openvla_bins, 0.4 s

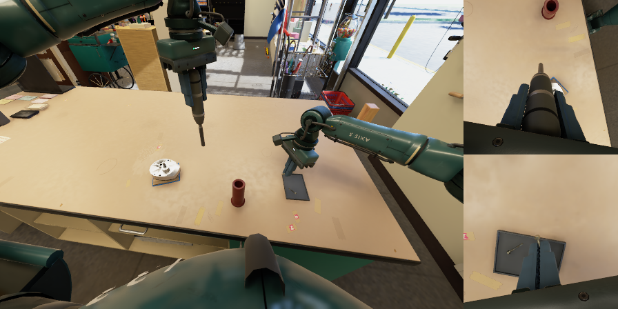R 196 61 576, -14 75 64, -31 -65 69, 2. L -87 -139 402, 0 73 68, -65 52 -56, 32. Base. Camera 501, 0 -72 -69

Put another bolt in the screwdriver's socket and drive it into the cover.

70 113 119 100 74 184 7 128 126 128 128 128 128 0 128 128 128
